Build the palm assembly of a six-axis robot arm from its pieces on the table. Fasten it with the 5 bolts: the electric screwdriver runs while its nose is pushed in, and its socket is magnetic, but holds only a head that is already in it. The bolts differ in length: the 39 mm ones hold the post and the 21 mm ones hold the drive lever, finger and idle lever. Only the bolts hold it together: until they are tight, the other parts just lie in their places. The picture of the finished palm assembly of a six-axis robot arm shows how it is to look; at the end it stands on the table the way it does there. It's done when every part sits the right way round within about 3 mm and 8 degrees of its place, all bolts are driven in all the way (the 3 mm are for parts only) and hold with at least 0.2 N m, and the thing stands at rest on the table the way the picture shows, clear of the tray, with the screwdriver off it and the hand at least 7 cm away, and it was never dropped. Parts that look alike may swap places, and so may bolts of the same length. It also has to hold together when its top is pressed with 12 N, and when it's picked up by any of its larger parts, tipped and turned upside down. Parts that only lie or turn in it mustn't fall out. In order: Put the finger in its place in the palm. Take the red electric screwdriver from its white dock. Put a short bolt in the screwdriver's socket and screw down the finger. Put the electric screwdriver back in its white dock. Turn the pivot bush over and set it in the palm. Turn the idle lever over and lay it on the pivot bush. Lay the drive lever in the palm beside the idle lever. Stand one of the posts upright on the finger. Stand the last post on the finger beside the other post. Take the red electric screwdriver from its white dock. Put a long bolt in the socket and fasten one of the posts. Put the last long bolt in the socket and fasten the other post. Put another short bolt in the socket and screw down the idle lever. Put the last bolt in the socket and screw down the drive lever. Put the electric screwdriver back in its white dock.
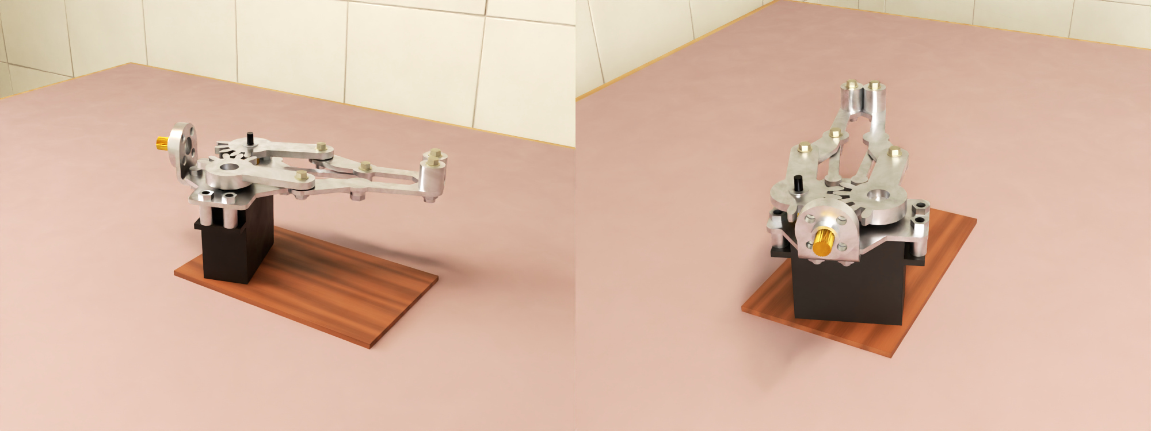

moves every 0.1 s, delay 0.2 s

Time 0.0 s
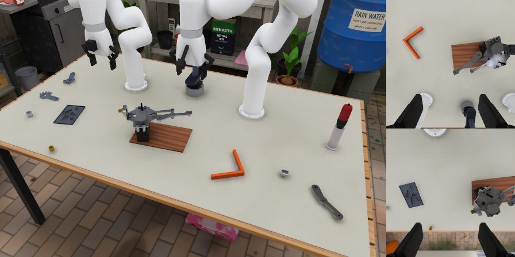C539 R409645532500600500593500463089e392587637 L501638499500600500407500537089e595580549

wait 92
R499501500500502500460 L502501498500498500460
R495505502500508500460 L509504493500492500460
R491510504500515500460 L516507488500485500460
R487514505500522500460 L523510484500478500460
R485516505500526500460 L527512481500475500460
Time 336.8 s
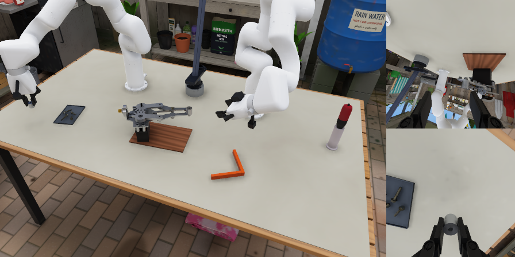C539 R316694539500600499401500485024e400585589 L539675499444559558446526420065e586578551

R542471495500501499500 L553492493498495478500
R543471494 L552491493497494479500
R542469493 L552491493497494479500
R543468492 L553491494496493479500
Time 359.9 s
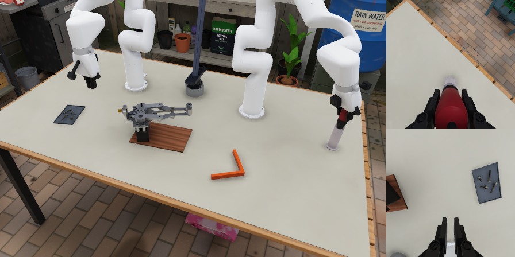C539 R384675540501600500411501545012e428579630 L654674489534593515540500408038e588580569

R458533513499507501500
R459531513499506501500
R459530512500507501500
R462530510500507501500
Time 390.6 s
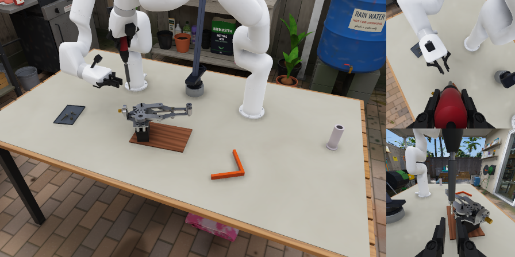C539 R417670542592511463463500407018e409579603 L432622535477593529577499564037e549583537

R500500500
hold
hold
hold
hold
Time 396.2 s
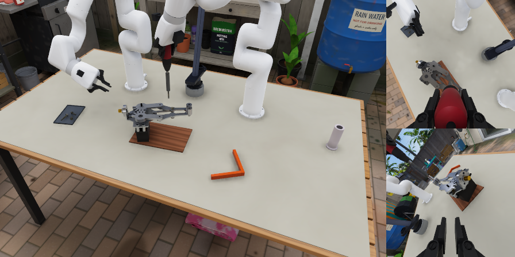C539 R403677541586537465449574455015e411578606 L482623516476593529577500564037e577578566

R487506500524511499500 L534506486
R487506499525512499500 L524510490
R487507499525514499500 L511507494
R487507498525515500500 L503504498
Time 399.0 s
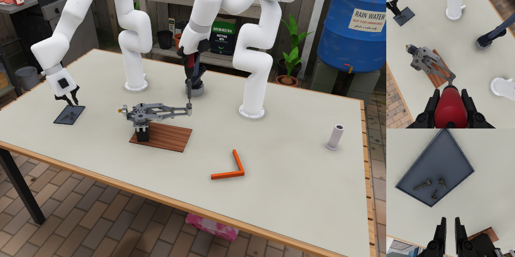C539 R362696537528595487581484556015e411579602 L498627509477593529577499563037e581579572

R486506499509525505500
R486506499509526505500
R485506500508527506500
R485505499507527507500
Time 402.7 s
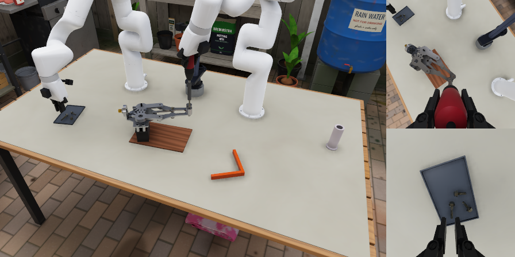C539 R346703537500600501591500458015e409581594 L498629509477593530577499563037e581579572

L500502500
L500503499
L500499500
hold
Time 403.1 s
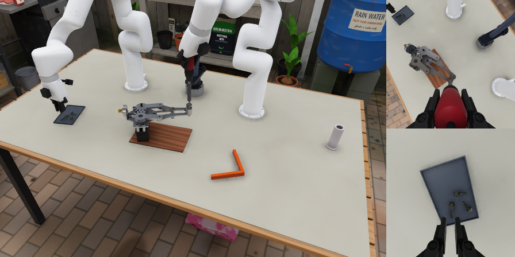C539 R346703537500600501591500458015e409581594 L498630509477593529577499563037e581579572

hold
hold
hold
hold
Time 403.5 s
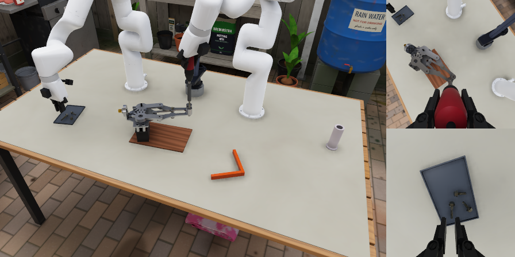C539 R346703537500600501591500458015e409581594 L498630510477593529577499563037e581580572

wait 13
L500500500
L500501500
L501503500
L501505500
L500499500
hold
hold
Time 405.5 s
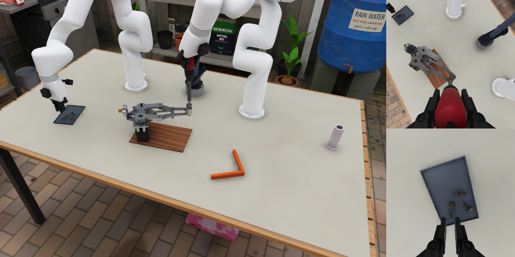C539 R346703537500600501591500458015e409581594 L498630510477593530577499563037e581580572

L500499500
hold
hold
hold
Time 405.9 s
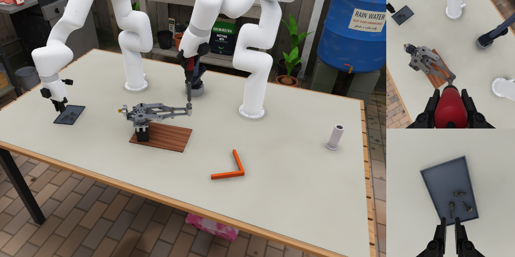C539 R346703537500600501591500458015e409581594 L498630510477593529577499563037e581580572

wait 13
L500500500
L500502500
L500504499
L500504499
L500504499
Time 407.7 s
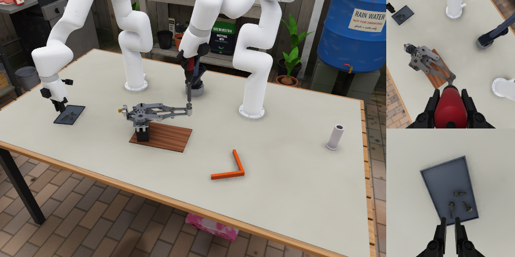C539 R346703537500600501591500458015e409581594 L498631510477593529577499563037e581580572

L501504500
L501504500
L500505500
L500504501
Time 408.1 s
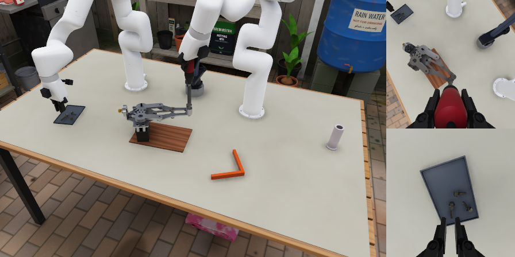C539 R346703537500600501591500458015e409581594 L498633509477593529577499563037e581580572

L500503501
L501501501
L501501501
L500501500
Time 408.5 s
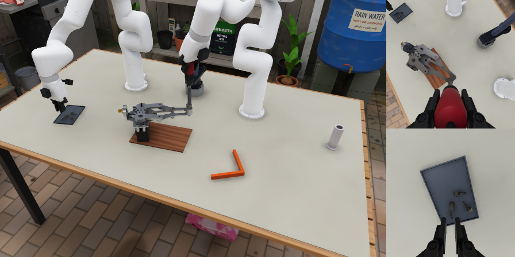C539 R346703537500600501591500458015e409581594 L498635510477593529577499563037e581580573

L500502499
L500503500
L500503500
L500503500
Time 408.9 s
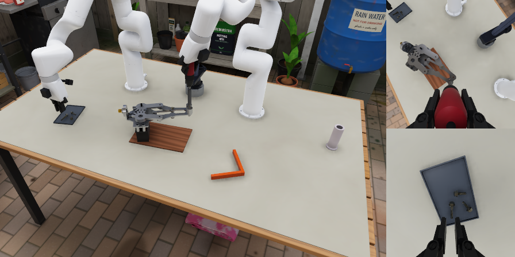C539 R346703537500600501591500458015e409581594 L498636510477593529577499563037e581580573

L500502500
L500502500
hold
hold
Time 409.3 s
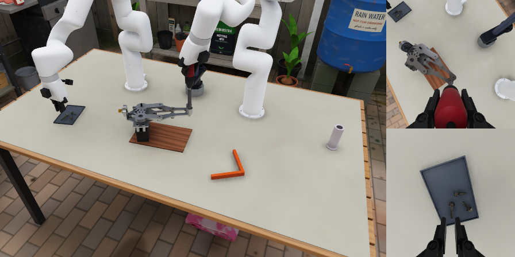C539 R346703537500600501591500458015e409581594 L498637510477593529577499563037e581580573

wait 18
L500501500
L500502500
L500503500
L500504500
hold
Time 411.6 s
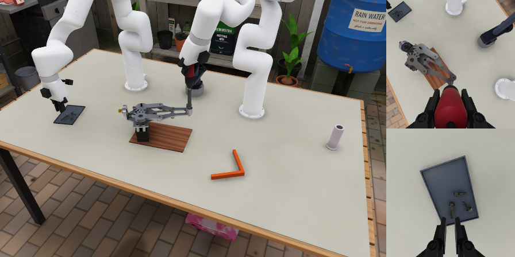C539 R346703537500600501591500458015e409581594 L498638510477593529577499563037e581580573

L500504500
hold
hold
L500504501
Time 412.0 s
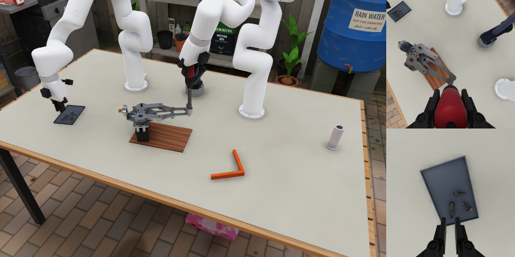C539 R346703537500600501591500458015e409581594 L498638510477593530577498563037e581580573

hold
hold
L500505500
L500504500
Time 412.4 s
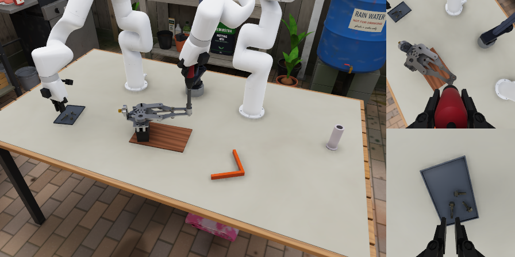C539 R346703537500600501591500458015e409581594 L498638510477593529577499564037e581580573

hold
hold
L500504500
hold
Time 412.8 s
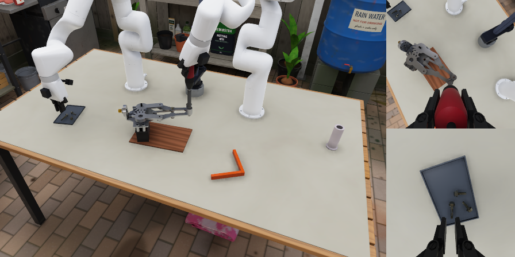C539 R346703537500600501591500458015e409581594 L498639510477593530577499563037e581580573

hold
L500504501
hold
hold
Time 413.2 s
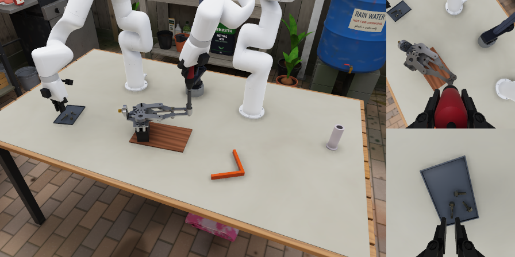C539 R346703537500600501591500458015e409581594 L498639510477593530577499564037e581580573

hold
L500504500
hold
hold
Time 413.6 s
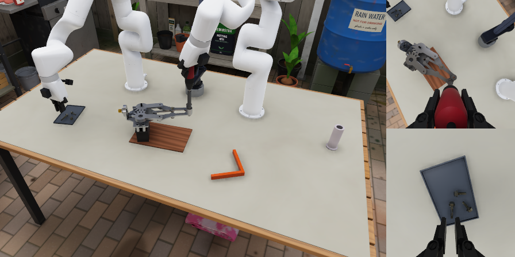C539 R346703537500600501591500458015e409581594 L498639510477593529577499564037e581580573

hold
L500504500
hold
L501504501
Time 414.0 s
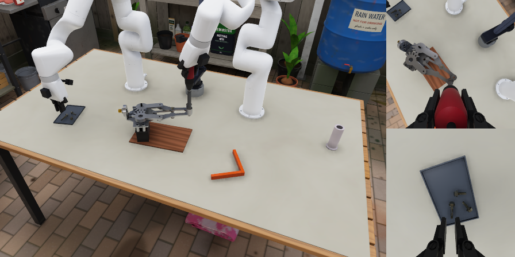C539 R346703537500600501591500458015e409581594 L498640510477593530577499563037e581580573

L501504501
hold
hold
L500503500
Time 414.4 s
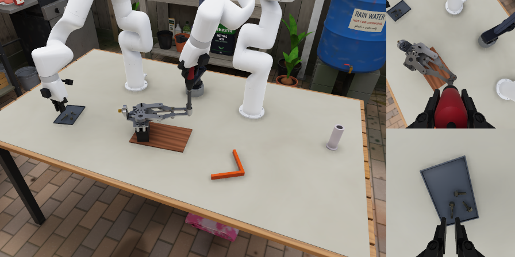C539 R346703537500600501591500458015e409581594 L498640510477593529577499564037e581580573

hold
hold
hold
hold
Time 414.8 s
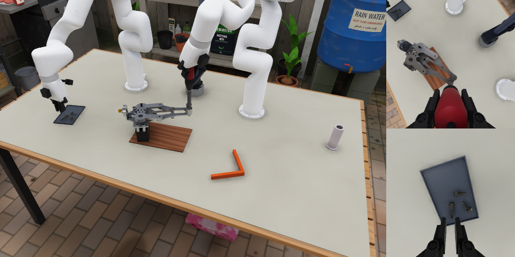C539 R346703537500600501591500458015e409581594 L498640510477593530577499564037e581580573

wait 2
L500501500
L500499500
L500496500
L501492500
L501489500
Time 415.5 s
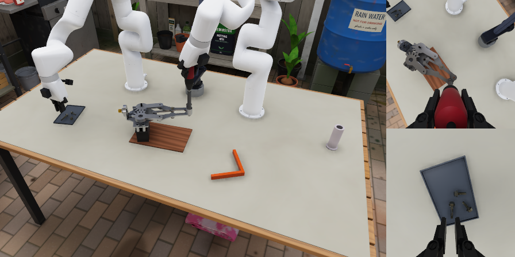C539 R346703537500600501591500458015e409581594 L498639510477593530577499563037e581580573

L500483499
L499480499
L499479499
L499483499
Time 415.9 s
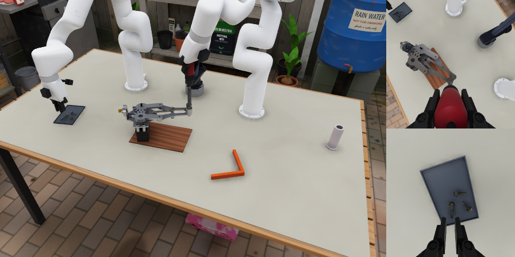C539 R346703537500600501591500458015e409581594 L498634510477593529577499564037e581580573

L500490500
hold
hold
hold
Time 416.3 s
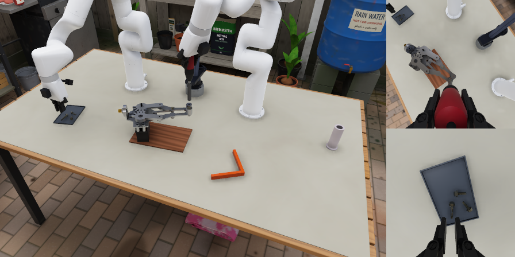C539 R346703537500600501591500458015e409581594 L498629510477593529577499563037e581580572

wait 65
R500502500
R500507500
R501513500
R502517500
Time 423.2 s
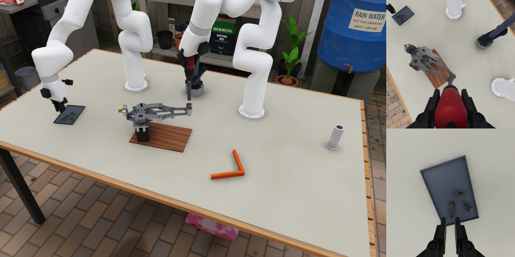C539 R346704537500600500591500458015e409581593 L498629510477593529577499563037e581580572

R501519499
R501516499
R501511499
R500508499
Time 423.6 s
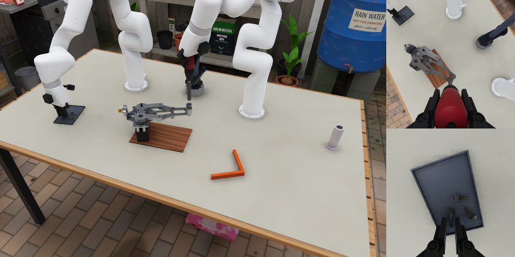C539 R347711536500600501591500458015e407583588 L498629510477593529577499563037e581580572

R500506500
hold
R500501500
hold
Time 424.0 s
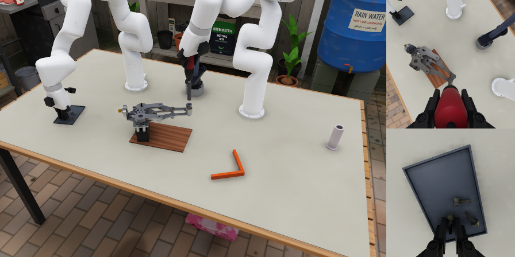C539 R347714536500600501591500458015e406584586 L498629510477593529577499563037e581580572

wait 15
R500500500500500500485
hold
hold
hold
hold
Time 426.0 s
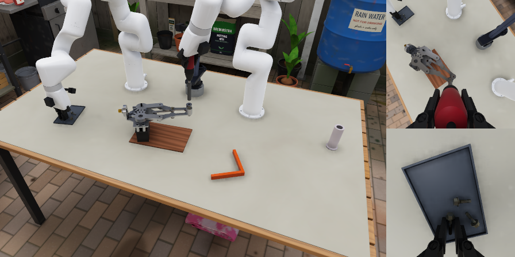C539 R347714536500600501591500458006e406584586 L498629510477593529577499563037e581580572

hold
hold
hold
hold
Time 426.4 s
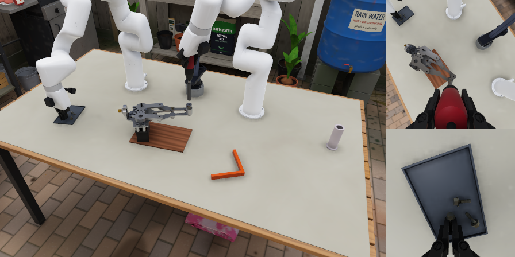C539 R347714536500600501591500458005e406584586 L498629510477593529577499563037e581580572

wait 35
R500499500 L499499500
R500493501 L491497505500502500500
R499486501 L481495511500505500500
R500479500499498499500 L469491516500508500500
R503476500499495498500 L460489518500509500500
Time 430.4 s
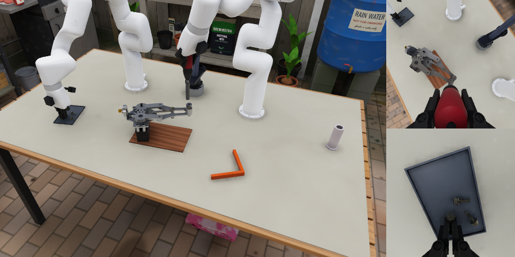C539 R347711536500600500591500458005e407583588 L494628512478593530580499561037e580579570

R508481500498488497500 L455489520500510500500
R513490500497480495500 L454491521500510501500
R516494501496476494500 L453491522500511501500
R516494502495475494500 L453489524500511500500
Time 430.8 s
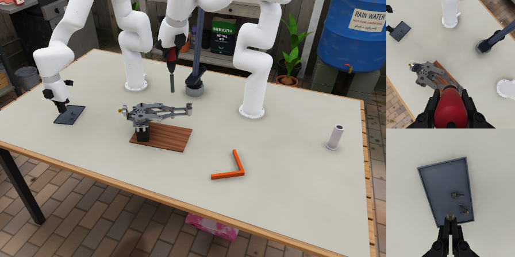C539 R350703536504600497597495475005e409580595 L475624520483593533587499548037e573577559

R516494502495475493500 L456489522500510500500
R516494501494474493500 L457491521500510501500
R517493500493474494500 L456491521500510501500
R517493501492475495500 L456491522500510501500
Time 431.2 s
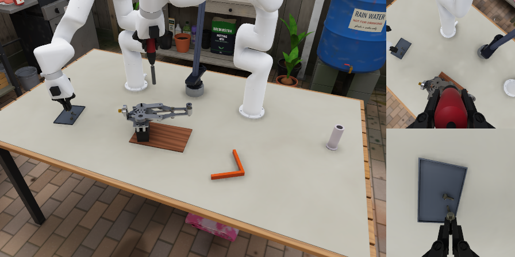C539 R357701537516598493598485514005e411579599 L456620530489593535594499534037e561579545

R517494501491475495500 L457489522500510501500
R517495501491475495500 L459488522501509501500
R517495500491475495500 L471492515500506500500
R516494500490475496500 L484496508500503500500
